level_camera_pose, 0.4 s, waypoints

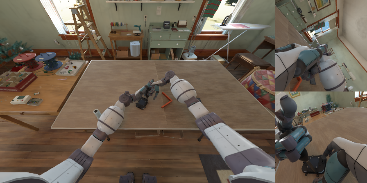R 108 667 503, -32 67 -67, -84 12 53, 46, tips 22 12 152, 21 103 153, 9 54 93. L 146 537 435, 93 -13 -34, -35 -2 -94, 0, tips 87 -116 98, 31 -46 92, 7 -43 83. Base. Head 0 50. Camera 1492, 0 77 64, 100 0 0
R527667376468567433416512553046t500500500i500500500m500500500 L537634359593487466465498406000t500500500i500500500m500500500 B500500500 E500500

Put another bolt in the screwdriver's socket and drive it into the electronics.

R523669368468567433416512553046i501500500 L536633359593485466465497406000t496498500i501500495m500499494 E500501
